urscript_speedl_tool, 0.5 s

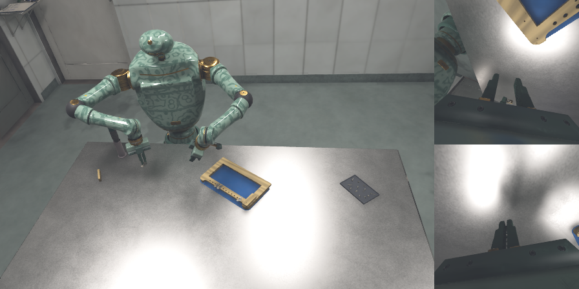R -500 1189 1245, 7 98 -16, 94 -2 34, 4. L -241 1143 1213, -46 84 30, -22 22 -95, 33. Base. Camera 1282, -7 66 74, 99 11 0

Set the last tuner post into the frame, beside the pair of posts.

speedl(in_tool([-0.111, 0.188, -0.002, 0.03, -0.30, -0.73]), a=5) # right
rq_move(255) # right
speedl(in_tool([-0.100, 0.073, 0.043, 0.13, -0.31, -0.06]), a=5) # left
rq_move(178) # left
set_base([0.000, 0.000, 0.000])
